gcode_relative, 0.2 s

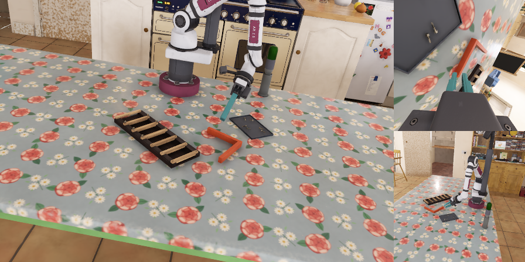R 282 205 53, 69 -29 -66, 70 4 71, 12. Camera 1395 191 644, -86 -6 -51, -13 98 12

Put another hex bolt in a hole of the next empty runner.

G91 G1 X-14.0 Y13.4 Z-1.5 A-7.1 B4.1 C13.4 S12.2
